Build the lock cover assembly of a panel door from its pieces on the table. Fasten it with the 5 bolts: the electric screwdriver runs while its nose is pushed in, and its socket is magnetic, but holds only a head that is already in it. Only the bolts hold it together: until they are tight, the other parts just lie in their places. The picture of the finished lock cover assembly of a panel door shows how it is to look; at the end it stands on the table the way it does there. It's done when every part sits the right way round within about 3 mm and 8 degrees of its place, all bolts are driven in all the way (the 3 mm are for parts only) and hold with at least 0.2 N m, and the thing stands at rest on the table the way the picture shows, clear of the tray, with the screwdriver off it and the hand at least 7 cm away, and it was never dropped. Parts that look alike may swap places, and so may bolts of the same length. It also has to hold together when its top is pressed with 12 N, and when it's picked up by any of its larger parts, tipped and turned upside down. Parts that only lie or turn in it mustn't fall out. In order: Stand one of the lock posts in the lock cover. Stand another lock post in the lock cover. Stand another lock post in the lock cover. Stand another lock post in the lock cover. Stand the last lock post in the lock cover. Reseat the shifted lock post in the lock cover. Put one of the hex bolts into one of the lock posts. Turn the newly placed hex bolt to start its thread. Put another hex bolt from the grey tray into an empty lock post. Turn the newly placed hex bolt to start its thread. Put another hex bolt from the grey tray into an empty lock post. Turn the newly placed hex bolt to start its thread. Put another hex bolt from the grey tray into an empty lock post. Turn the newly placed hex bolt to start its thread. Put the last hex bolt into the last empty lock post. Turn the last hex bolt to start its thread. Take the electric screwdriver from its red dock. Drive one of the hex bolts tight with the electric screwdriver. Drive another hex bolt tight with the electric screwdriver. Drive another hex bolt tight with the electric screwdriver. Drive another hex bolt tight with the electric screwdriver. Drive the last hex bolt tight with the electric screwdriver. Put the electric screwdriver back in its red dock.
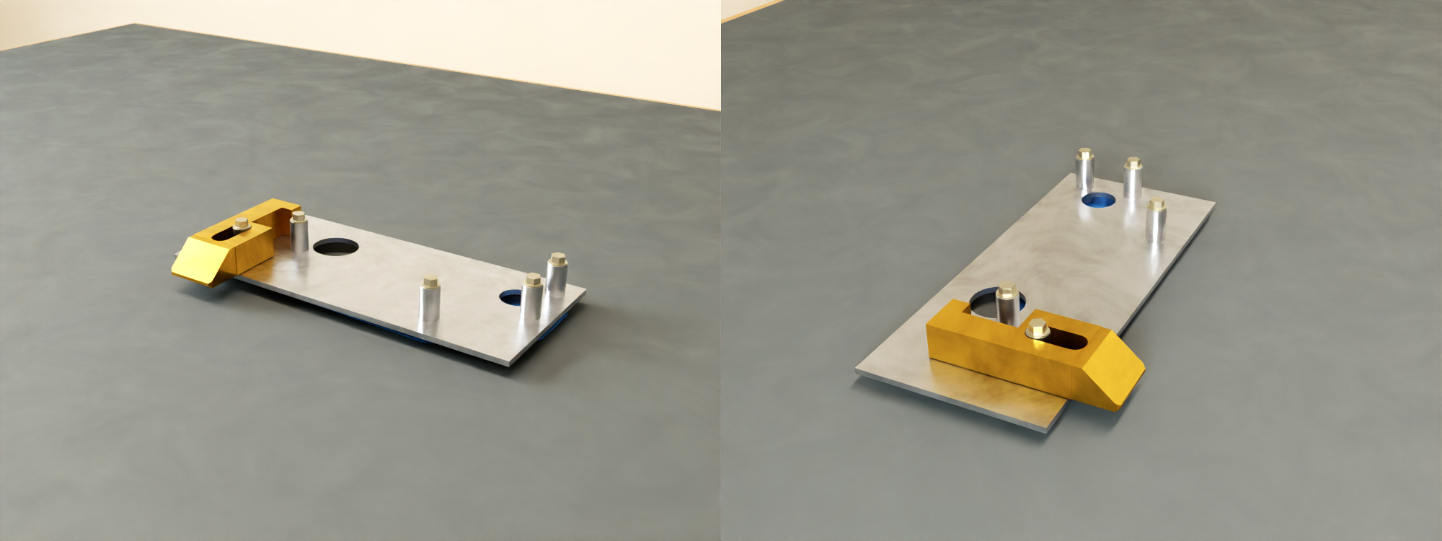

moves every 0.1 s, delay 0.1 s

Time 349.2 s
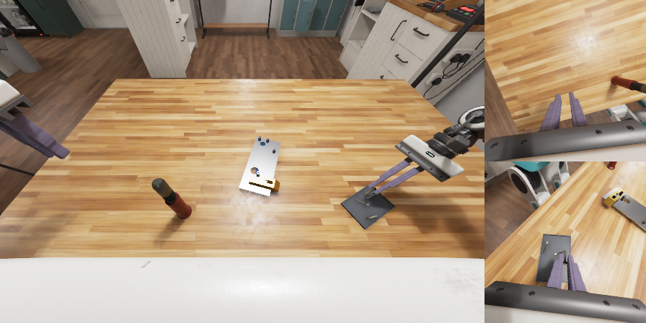C555 R602617308455587479459501591011e633543248 L388576310501600501599499486020e363535245 E500555

R463492523507501484500e494498520
R463493524507500484500
R462493525507500484500
R462495525508500483500
R463496525508501483500
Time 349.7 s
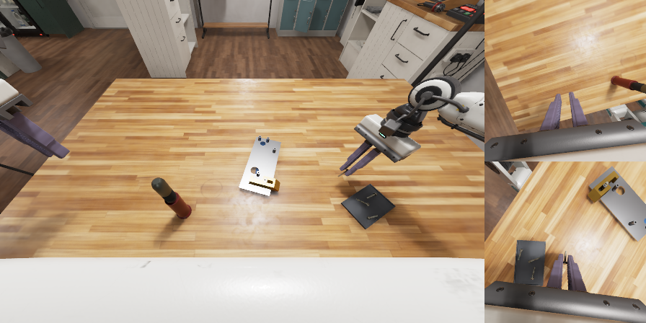C555 R581612321484598492460501591011e629542261 L388576310501600501599499486020e363535245 E500555

R463496524507501483500
R462497523507500483500
R461498523508500483500
R461499524508500483500
R461500524508500483500
